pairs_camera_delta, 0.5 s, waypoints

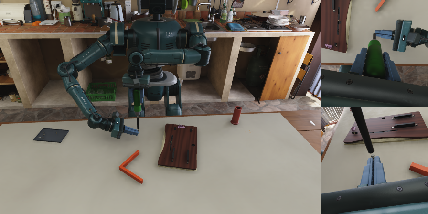R -126 129 1103, 90 30 31, 10 55 -83, 2. L -108 -33 998, -2 83 55, -99 -8 8, 33. Base. Camera 1543, 2 -83 -55

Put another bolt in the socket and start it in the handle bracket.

R: position x=+0 y=-1 z=-1 grip=-1 | L: position x=-1 y=+8 z=+4 rotation rx=+0.0 ry=+0.1 rz=+0.1 grip=-32 | base forward=+0 left=+0 turn_left=+0.0
